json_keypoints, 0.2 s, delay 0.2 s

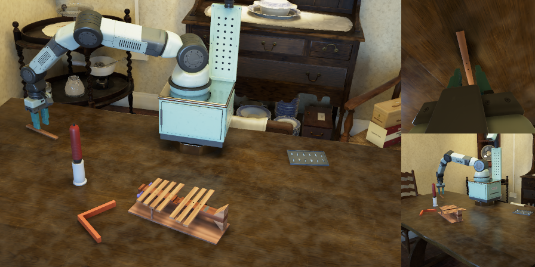R 96 -615 47, 0 0 -100, -93 36 0, 35. Camera 1684 339 1072, -84 -16 -51, -21 98 4
{"arm": {"points": [95.8, -614.7, 166.6, 121.4, -624.3, 46.6, 70.4, -604.9, 46.6]}}

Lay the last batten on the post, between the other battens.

{"arm": {"points": [96.2, -614.8, 140.1, 116.9, -623.4, 20.1, 75.4, -607.7, 20.0]}}
